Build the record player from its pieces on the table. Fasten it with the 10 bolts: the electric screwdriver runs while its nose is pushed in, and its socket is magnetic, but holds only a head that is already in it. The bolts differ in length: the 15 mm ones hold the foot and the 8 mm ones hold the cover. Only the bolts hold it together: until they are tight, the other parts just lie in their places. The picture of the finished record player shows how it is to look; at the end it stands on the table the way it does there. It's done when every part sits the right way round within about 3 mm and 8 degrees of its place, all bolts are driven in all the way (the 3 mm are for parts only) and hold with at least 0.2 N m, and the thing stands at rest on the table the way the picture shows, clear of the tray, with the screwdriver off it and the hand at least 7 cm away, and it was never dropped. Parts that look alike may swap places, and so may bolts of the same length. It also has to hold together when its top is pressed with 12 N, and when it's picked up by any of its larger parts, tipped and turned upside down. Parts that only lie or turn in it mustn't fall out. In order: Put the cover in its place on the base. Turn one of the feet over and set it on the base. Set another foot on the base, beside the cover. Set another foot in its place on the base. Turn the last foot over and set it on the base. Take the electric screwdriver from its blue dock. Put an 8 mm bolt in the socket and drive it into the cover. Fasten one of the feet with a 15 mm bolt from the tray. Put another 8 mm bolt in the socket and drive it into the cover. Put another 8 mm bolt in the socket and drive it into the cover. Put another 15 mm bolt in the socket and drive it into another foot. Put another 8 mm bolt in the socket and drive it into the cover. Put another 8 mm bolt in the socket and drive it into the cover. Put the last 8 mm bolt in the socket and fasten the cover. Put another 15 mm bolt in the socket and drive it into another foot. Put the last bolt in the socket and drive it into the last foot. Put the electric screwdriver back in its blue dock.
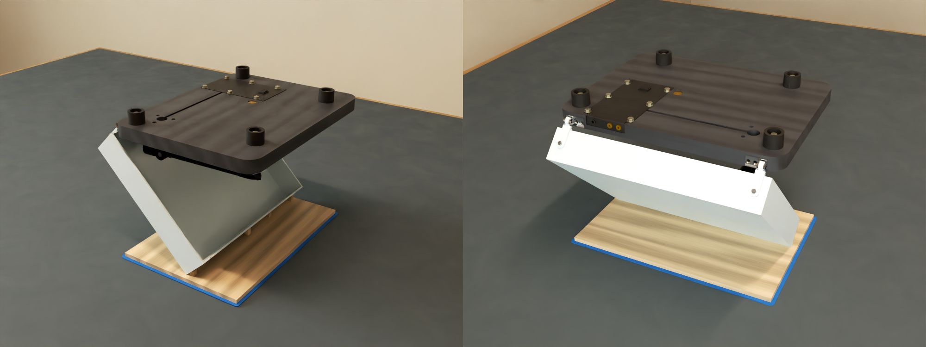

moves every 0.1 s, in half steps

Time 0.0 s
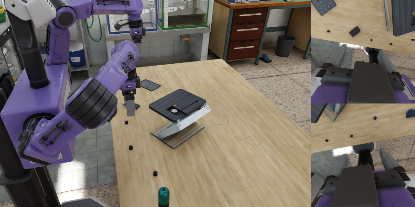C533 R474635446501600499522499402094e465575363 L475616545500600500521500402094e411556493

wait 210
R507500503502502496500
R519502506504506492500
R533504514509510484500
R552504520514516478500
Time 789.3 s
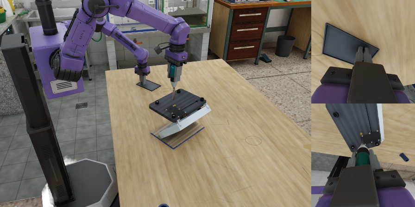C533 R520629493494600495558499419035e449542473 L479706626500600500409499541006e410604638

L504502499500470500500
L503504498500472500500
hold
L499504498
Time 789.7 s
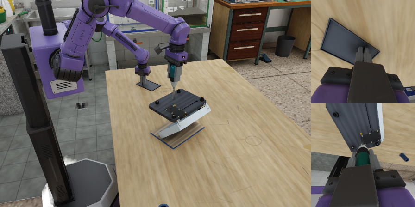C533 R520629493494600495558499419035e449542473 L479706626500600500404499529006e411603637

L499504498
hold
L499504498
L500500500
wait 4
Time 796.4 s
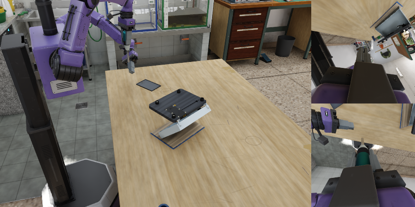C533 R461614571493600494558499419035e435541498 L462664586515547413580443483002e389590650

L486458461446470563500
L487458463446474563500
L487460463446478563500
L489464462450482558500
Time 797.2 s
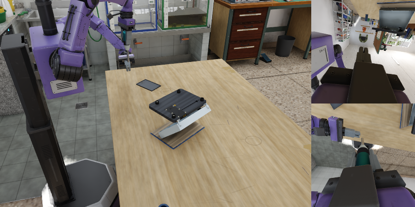C533 R461614571493600494558499419035e435541498 L459653575518511402598497517002e389596651

L504496473
L503498483498498501500
R500498500
hold
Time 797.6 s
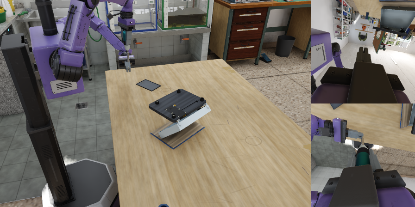C533 R461614571493600494558499419035e435541498 L460652571518510402598499518002e390596650

hold
hold
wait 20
R499502498
R499512496
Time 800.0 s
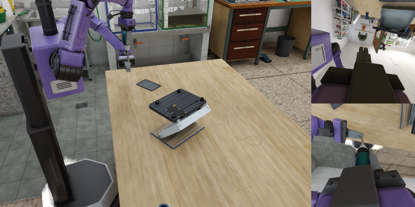C533 R461614571493600494558499419035e435541498 L460652571518510402598499518002e390596650

R498520494
R498526494
R498522497
hold
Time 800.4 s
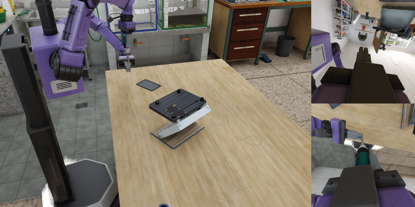C533 R461618570493600494558499419035e435541498 L460652571518510402598499518002e390596650

hold
R499500498
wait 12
R500500500
R500504500
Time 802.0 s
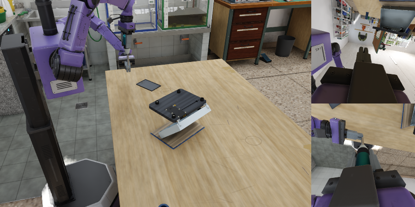C533 R461619570493600494558499419035e435541498 L460652571518510402598499518002e390596650

R501506502
R501508502
R501508502
R500506500
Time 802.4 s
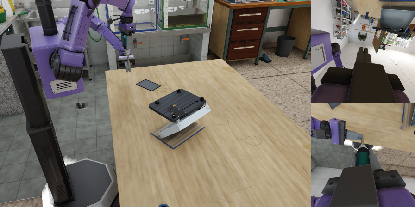C533 R461620570493600494558499419035e436541499 L460652571518510402598499518002e390596650

R499506498
R497504499
R497504499
hold
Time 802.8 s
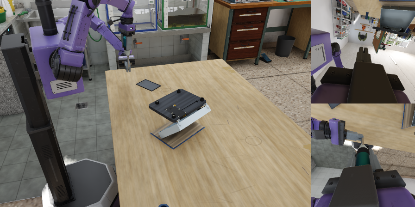C533 R461621570493600494558499419035e436541499 L460652571518510402598499518002e390596650

R500504500
R500504500
R500498500
hold
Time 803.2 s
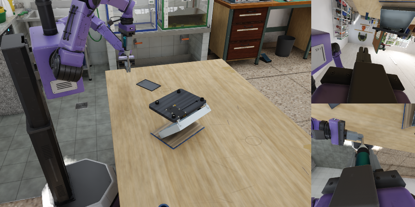C533 R461622571493600494558499419035e436541499 L460653571518510402598499518002e390596650

hold
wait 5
R498500501
R497500502
R495502503
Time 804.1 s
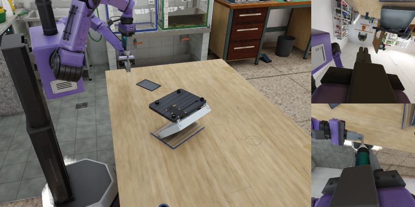C533 R460621571493600494558499419035e436541499 L460652571518510402598499518002e390596650

R492502503e509502496
R492502498
R494500495e520502486
R497500492
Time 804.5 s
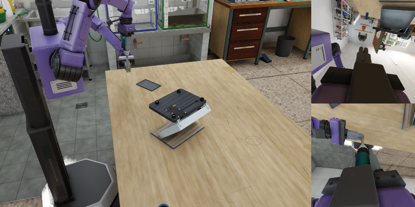C533 R459621571494600494558499419035e437542499 L460653571518510402598499518002e390596650

R503502491
R505502494
R506502498
R504500502
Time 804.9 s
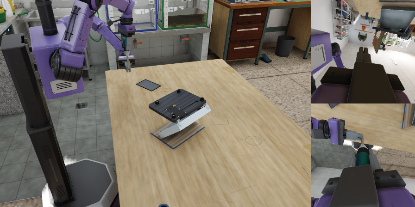C533 R460622570493600494558499419035e438542497 L460652571518510402598499518002e390596650

R499498506
hold
R497498502
R496498501
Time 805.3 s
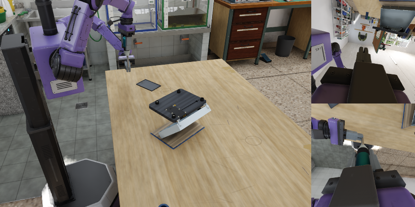C533 R460622570493600493558498419035e438542498 L460652572518510402598499518002e390596650

R496498498
R499498498
hold
R500498500501512502500
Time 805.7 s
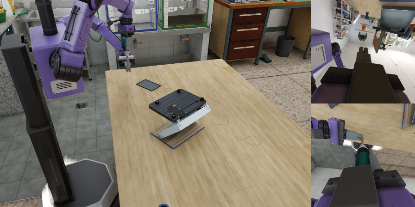C533 R460622570494600494558499419035e438542498 L460652571518510402598499518002e390596650

R501498502501528502500
R499500503501544502500
R499500503500552500500
R497500502502556499500e492496498
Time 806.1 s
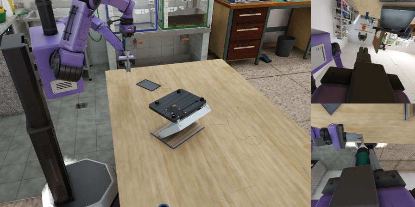C533 R460622570492600495540499408035e436541498 L460652571518510402598499518002e390596650

R497498502502554499500e500496493
R498498501502542499500
R500498500501526502500
hold
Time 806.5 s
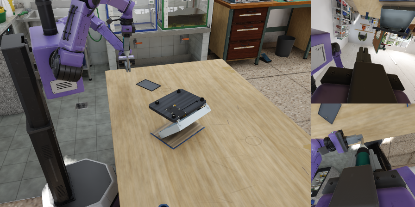C533 R460622571492600497520499402035e436541498 L460652571518510402598499518002e390596650

hold
hold
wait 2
L499500498500500500514
L500500500500500500508
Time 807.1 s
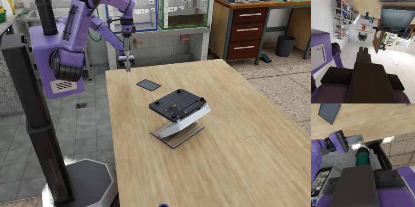C533 R460622571491600497519499402035e436541498 L460652571518510402598499518006e390596650

hold
hold
hold
R499490498
R499480498 L499500498
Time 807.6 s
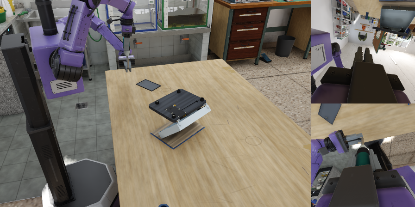C533 R460622571491600497519499402035e436541498 L460652571518510402598499518010e390596650

R499470498
R500468500
R500474500
R500484500
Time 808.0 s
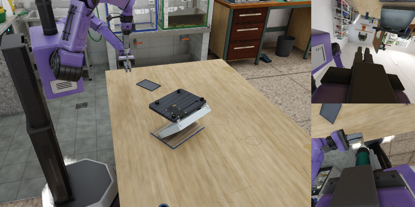C533 R460618571491600498519499402035e436540497 L460652571518510402598499518010e390596650

hold
hold
hold
hold
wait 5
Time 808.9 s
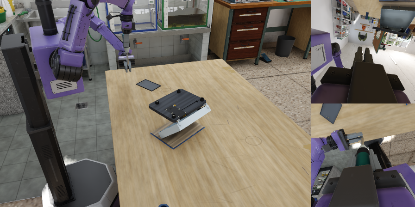C533 R460617571491600497519499402035e435540497 L460653571518510402598499518010e390596650

hold
hold
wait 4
R507496495 L498502504
R515496490500498500500 L497504509
